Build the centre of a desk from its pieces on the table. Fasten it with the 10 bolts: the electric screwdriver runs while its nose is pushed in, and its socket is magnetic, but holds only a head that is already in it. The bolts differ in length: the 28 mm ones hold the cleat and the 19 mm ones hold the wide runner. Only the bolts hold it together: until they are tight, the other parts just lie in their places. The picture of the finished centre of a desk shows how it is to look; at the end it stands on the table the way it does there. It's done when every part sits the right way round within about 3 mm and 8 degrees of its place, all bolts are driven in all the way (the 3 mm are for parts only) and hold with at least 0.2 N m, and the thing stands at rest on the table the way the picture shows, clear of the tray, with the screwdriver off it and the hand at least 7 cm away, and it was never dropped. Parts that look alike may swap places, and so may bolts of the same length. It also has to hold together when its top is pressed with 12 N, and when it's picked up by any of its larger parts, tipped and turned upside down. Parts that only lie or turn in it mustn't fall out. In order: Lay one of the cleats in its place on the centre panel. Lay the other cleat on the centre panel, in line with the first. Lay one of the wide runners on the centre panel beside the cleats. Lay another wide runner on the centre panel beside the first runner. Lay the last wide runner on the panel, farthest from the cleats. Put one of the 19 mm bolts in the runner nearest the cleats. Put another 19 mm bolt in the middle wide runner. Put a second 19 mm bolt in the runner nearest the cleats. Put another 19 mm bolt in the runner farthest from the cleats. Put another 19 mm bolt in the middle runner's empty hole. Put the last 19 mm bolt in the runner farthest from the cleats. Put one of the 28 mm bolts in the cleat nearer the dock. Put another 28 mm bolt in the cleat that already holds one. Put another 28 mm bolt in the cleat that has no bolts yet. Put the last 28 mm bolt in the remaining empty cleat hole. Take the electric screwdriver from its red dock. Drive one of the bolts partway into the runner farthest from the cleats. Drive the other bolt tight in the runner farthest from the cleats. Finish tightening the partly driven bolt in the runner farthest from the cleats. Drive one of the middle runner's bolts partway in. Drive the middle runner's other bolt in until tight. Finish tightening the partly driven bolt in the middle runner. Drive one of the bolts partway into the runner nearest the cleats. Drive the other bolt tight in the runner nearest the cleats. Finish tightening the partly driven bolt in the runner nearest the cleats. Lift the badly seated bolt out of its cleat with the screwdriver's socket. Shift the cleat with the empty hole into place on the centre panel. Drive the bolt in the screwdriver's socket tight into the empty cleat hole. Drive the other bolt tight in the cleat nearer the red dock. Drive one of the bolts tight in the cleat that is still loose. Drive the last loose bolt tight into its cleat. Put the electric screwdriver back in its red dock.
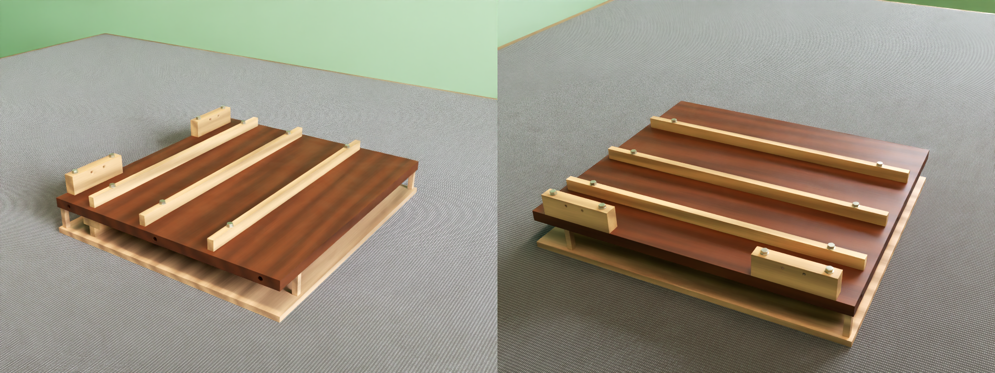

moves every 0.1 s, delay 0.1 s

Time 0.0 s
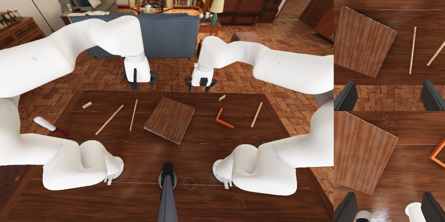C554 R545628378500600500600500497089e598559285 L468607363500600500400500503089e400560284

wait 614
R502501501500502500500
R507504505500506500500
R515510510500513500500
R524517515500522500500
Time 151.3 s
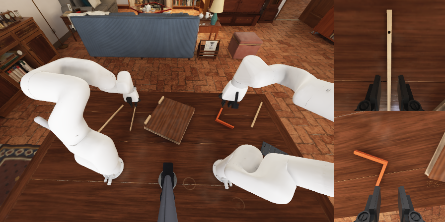C554 R589642366500600500402500520026e615568263 L435687399500600500600500498025e426563315

L500519499
L500513500
L499509499
hold
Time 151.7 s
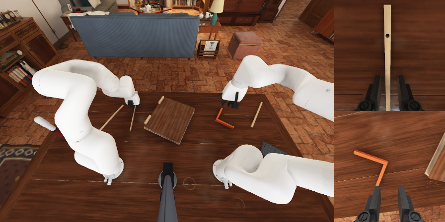C554 R589642366500600500402500520026e615568263 L435694398500600500600500498025e428566320

L500501500
L500500500500500500475
hold
hold
hold
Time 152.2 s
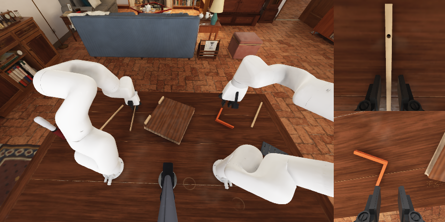C554 R589642366500600500402500520026e615568263 L435695398500600500600500498025e428566321

hold
hold
hold
hold
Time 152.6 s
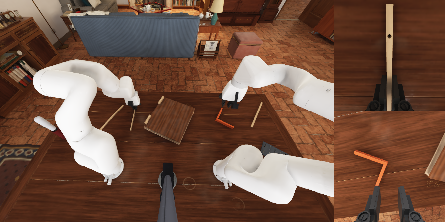C554 R589642366500600500402500520026e615568263 L435695399500600500600500498006e428566321

hold
hold
hold
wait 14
L500494500
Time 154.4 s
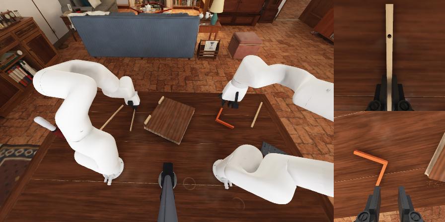C554 R589642366500600500402500520026e615568263 L435695398500600500600500498006e428566321

L501486499500501500500
L506473499500502500500
L513463498500503500500
L525462499500506500500
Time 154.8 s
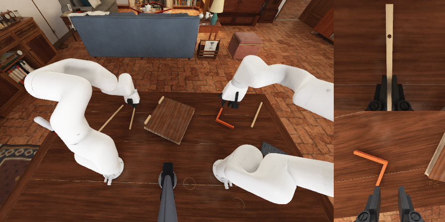C554 R589642366500600500402500520026e615568263 L437687398500600500600500496006e426564316

L537469497499508500500
L547478496499510500500
L551482497500511500500
L553487496500512500500
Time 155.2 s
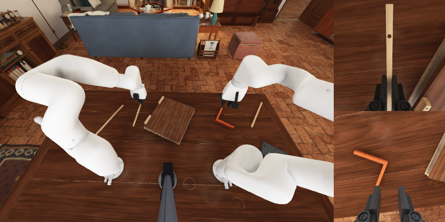C554 R589642366500600500402500520026e615568263 L454674397500600500599500484006e426561309

L554489496500512500500
L553492497500512500500
L551495499500512500500
L545502499499510500500
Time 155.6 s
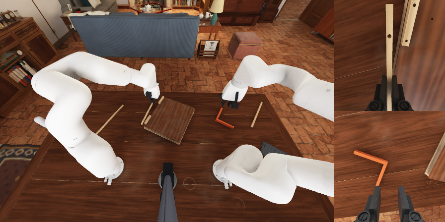C554 R589642366500600500402500520026e615568263 L476670395500600500594500466006e431562310

L539507498500509499500
L523512498500505499500
L511510500500502500500
L504506501500501500500
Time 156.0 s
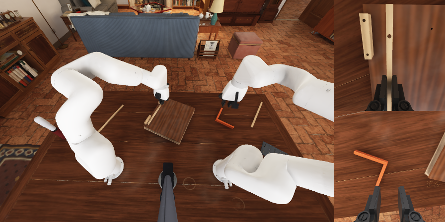C554 R589642366500600500402500520026e615568263 L490673395500600500590500456006e436565315

hold
hold
hold
hold
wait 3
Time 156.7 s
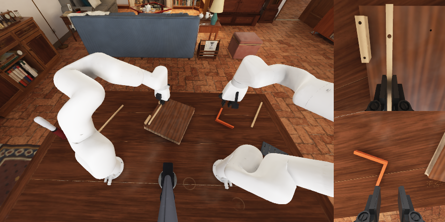C554 R589642366500600500402500520026e615568263 L491674395500600500590500456006e437566316

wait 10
L500502500
L500505500
L500510500
L500514501
L500517500
